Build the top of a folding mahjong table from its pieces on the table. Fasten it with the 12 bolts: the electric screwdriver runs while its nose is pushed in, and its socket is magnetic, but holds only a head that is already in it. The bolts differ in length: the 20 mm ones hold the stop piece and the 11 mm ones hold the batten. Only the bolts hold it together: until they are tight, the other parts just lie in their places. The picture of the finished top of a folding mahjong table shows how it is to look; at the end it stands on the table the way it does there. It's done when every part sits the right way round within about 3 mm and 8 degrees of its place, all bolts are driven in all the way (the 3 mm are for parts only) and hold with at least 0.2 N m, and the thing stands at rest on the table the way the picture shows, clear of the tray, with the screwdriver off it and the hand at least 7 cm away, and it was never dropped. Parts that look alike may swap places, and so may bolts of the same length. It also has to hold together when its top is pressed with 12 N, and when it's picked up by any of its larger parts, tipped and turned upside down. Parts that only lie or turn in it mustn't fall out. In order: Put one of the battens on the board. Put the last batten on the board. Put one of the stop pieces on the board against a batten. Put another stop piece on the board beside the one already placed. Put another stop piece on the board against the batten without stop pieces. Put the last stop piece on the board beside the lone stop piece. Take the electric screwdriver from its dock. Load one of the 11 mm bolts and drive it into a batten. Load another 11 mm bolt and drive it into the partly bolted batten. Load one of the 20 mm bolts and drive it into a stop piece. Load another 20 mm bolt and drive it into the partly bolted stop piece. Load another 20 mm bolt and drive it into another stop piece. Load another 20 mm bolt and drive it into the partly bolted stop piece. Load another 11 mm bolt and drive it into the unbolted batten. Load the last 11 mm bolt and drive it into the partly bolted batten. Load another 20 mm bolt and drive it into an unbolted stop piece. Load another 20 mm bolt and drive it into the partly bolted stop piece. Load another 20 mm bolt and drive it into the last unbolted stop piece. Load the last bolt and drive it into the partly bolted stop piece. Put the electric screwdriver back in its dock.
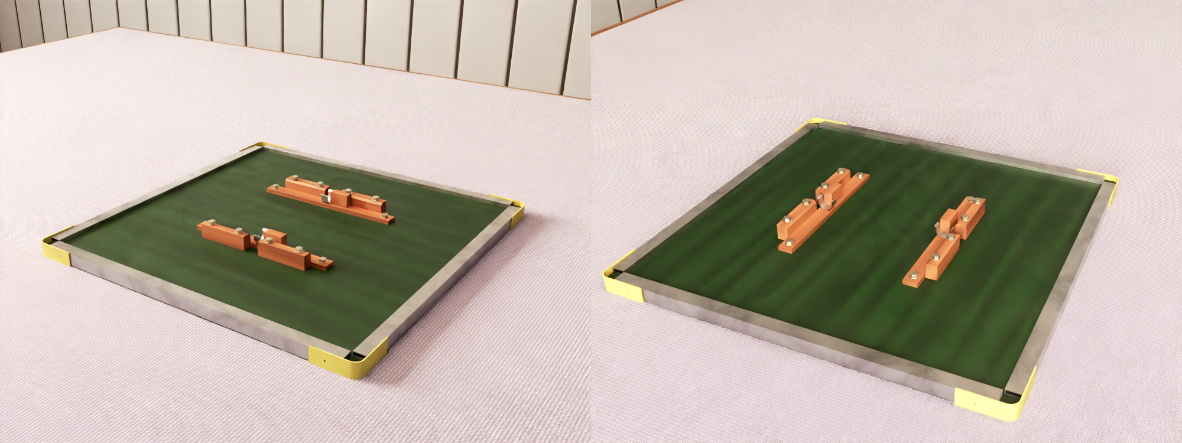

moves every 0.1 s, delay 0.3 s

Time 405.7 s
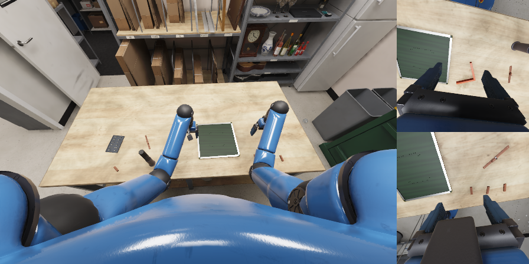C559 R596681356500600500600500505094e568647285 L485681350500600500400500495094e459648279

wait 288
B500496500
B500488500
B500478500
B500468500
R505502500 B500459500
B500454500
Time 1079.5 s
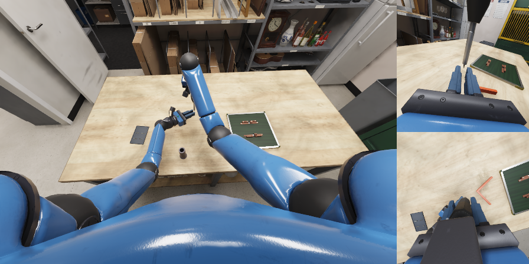C559 R495635397504594534599500488037e523620314 L492676394583512555555502417013e445646285

R543512486 L451514485508503527500
R542513486 L448515486506504529500
R541513486 L447515485504504530500
R541512486 L446515485502504530500
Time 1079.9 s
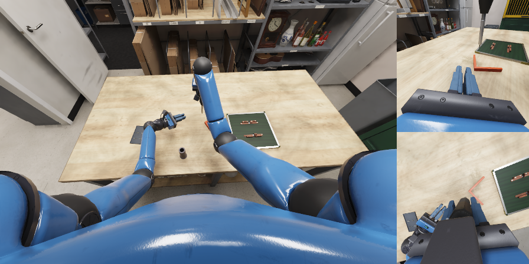C559 R509638393504594534599500489037e531628311 L475679388579527554549525416006e441649278

R542511486 L447516485500504530500
R542511486 L447516485497505529500
R542512486 L446515484494505528500
R542512486 L445514484491504527500
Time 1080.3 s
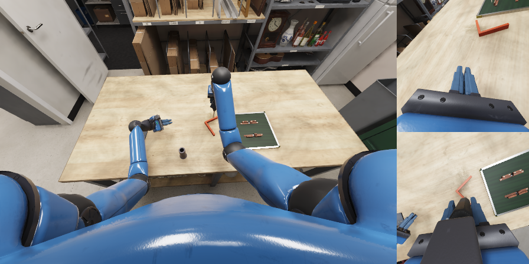C559 R528644387504594534599500488037e541636304 L451686381563556553527548417006e437650274

R542512486 L445514484488504525500
R541512487 L446514483485504524500
R541512487 L446513481482504522500
R541512486 L450511482481503519500
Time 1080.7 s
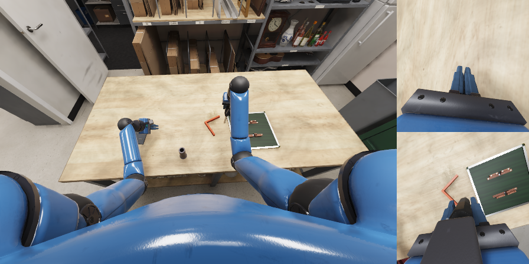C559 R544649382504594534599500489037e550642297 L430692375541579545503549413006e434650274

R541512487 L457509484480503516500
R540512488 L469506488483503511500
R537512487 L480503492488502506500
R528512490 L490501495493501503500
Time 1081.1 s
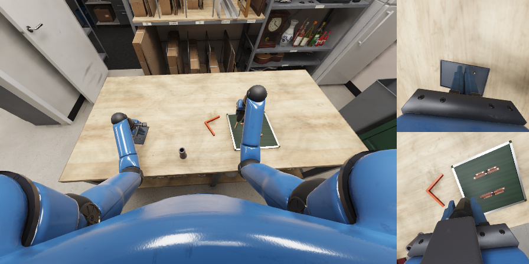C559 R563655376504594534599500489037e557646289 L406698367513597523484524404006e429646282

R516511494
R507508497
R501505499
R499502500 L499500500
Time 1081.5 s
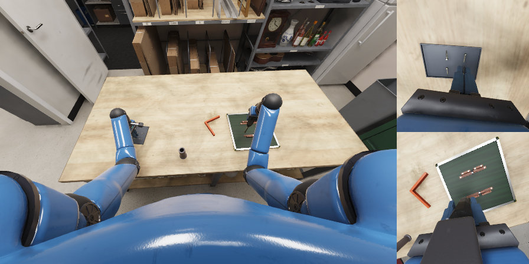C559 R580661370504594534599500488037e562649283 L394701362499600501479500402006e426641289

hold
hold
hold
hold
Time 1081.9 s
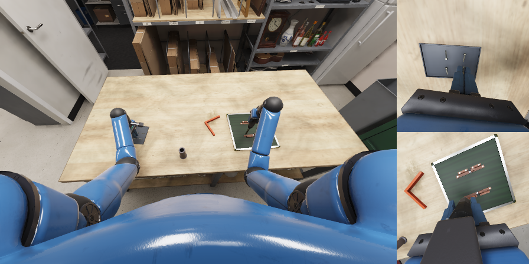C559 R583666370504594534599500488037e563649282 L394701362499600500479499402006e426641289

hold
hold
hold
hold
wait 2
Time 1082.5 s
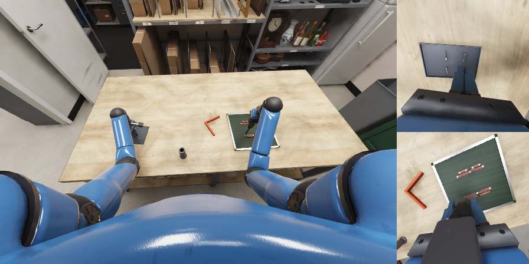C559 R583666370504594534599500488037e563649282 L394701362499600500479499402006e426641289

hold
hold
hold
hold
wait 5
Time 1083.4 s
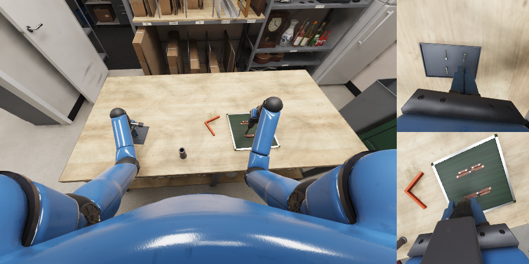C559 R583666370504594534599500488037e563649282 L394701362499600500479499402006e426641289

hold
hold
hold
hold
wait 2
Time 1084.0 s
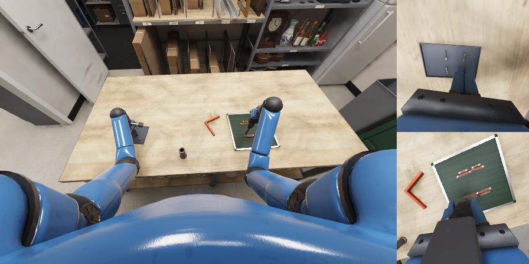C559 R583666370504594534599500488037e563649282 L394701362499600500479499402006e426641289

hold
hold
hold
hold
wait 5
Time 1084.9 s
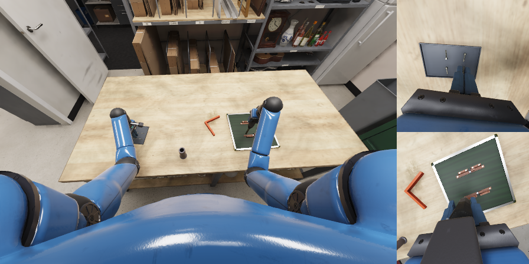C559 R583666370504594534599500488037e563649282 L394701362499600500479499402006e426641289

hold
hold
hold
hold
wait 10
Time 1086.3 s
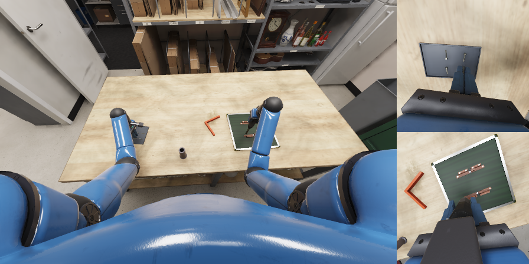C559 R583666370504594534599500488037e563649282 L394701362499600500479499402006e426641289

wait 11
R500500499 L502502499501499501500
R500502498 L505506499501499504500
R500504498 L508509498501500507500
R500504498 L509510498502499508500
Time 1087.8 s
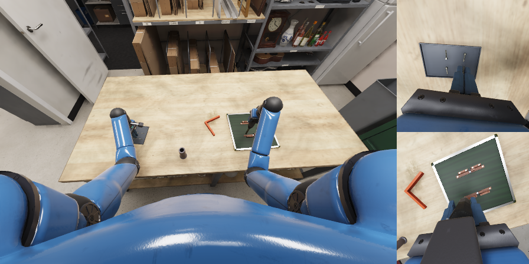C559 R583666370504594534599500488037e563649282 L394701362499600500479500402006e426641289

R500502499 L507510498502499506500
R500501500 L503508499
R499500500 L501506499
R498499499 L500505500
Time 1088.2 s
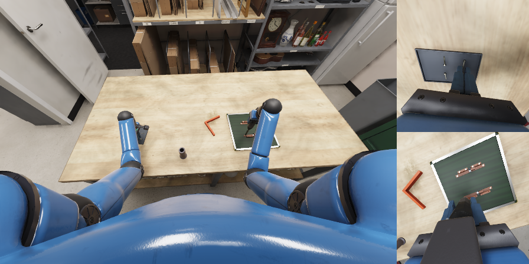C559 R583668369504594534599500488037e562650281 L397705362490599502480500402006e430644286

R498498498 L500504500500500499500
R501499498 L501502499499500496500
L502500499499500494500
R502498500 L502500499499500493500
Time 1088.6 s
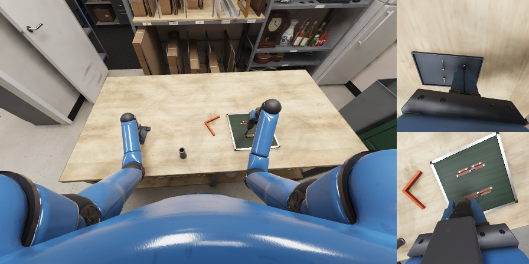C559 R583668369504594534599500488037e562650280 L398708362488599502480500402006e431644285

R501498502 L502501499499500494500
R499499502 L501502500499500497500
R497499501
R497498498 L500501500
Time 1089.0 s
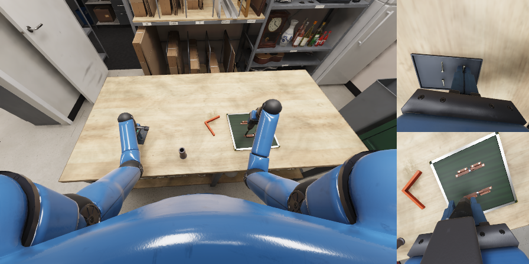C559 R583668369504594534599500488037e562650280 L398709361497600501480500402006e429643287

R499498497 L500501500500500500494
R501499497
hold
R501499501
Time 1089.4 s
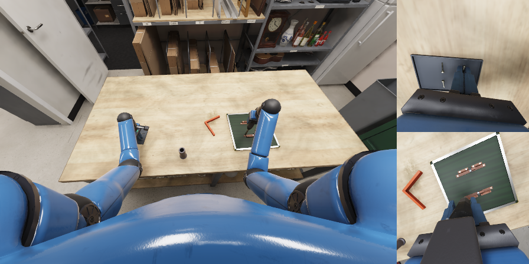C559 R582668369504594534599500488037e562650281 L399709362498600500480500402006e428642288

R500499502 L500501499
R500500501
R499501500
hold
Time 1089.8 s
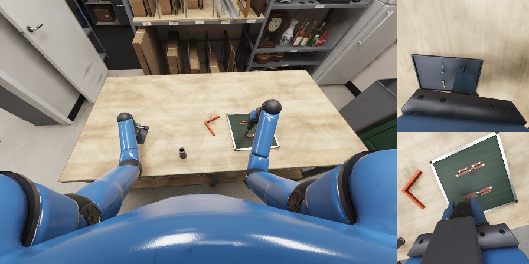C559 R583668369504594534599500488037e562650280 L399709362498600500480500402002e428642288

hold
hold
R500498499
hold
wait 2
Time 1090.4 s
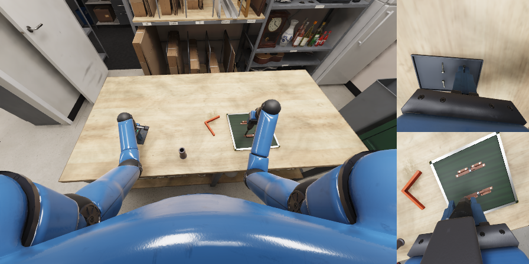C559 R583669369504594534599500488037e562650280 L399709362498600500480500402002e428642288

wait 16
R500499500
R500499499
hold
R501499499
R501499500
R500498501
R499498501
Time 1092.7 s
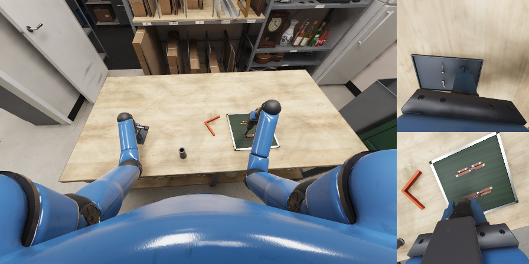C559 R583669369504594534599500488037e562650280 L399709362498600500480500402002e428642288

R498498500
R498498499
R499498498
R500499498
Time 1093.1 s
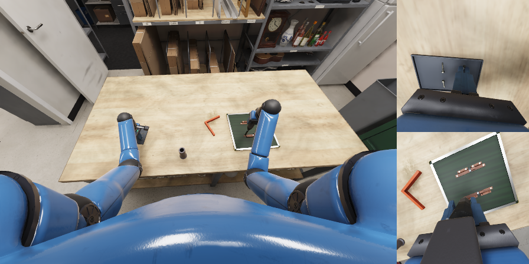C559 R583669369504594533599500488037e562650280 L399709362498600500480500402002e428642288

hold
R500499500
hold
hold
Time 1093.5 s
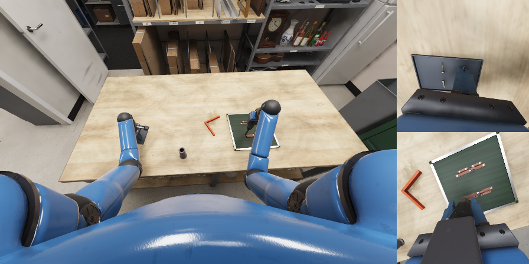C559 R583669369504594534599500488037e562650280 L399709362498600500480500402002e428642288

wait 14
R500499500 L500498499
R500500499 L500495499
R500500499 L504489500502500500500
R500500499 L509484500505500500500
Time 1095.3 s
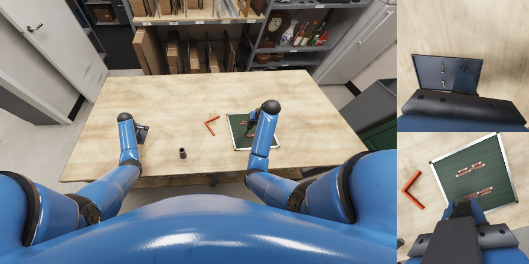C559 R583669369504594534599500488037e562650280 L399709362498600500480500402002e428642288

R500500499 L519482501510500500500
R500501499 L531484502514500499500
R500503499 L541486501516500498500
R500504499 L548488501516500496500
